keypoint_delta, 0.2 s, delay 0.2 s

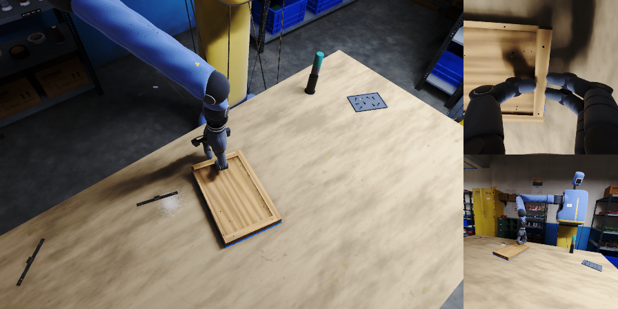R -53 918 654, -4 100 -1, -41 0 91, 15, tips 0 -19 158, 15 18 160, -15 18 159. Base. Camera 954, 0 80 60, 100 -1 0

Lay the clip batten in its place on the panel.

R498502500501501516513501489t500502499i500499500m500497499 B500500500
